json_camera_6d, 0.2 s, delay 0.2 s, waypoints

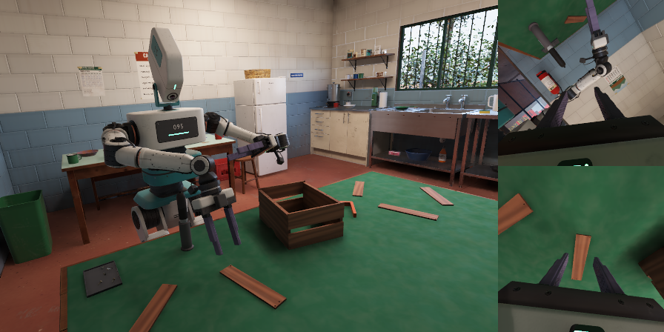R -64 244 860, 29 96 0, 71 -22 67, 62. L -52 -45 1076, -75 24 -61, 54 -31 -78, 66. Base. Camera 555, -5 -96 -26
{"right": {"position": [-0.064, 0.244, 0.860], "rotation": [-0.639, 0.193, 0.745, 0.711, -0.223, 0.667], "gripper": 0.062}, "left": {"position": [-0.052, -0.045, 1.076], "rotation": [0.382, 0.918, -0.104, 0.536, -0.312, -0.784], "gripper": 0.066}, "base": [0.000, 0.000, 0.000]}

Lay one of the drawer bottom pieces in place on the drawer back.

{"right": {"position": [-0.055, 0.294, 0.866], "rotation": [-0.636, 0.206, 0.744, 0.710, -0.223, 0.668], "gripper": 0.062}, "left": {"position": [-0.069, -0.041, 1.071], "rotation": [0.374, 0.917, -0.135, 0.539, -0.334, -0.773], "gripper": 0.062}, "base": [0.000, 0.000, 0.000]}
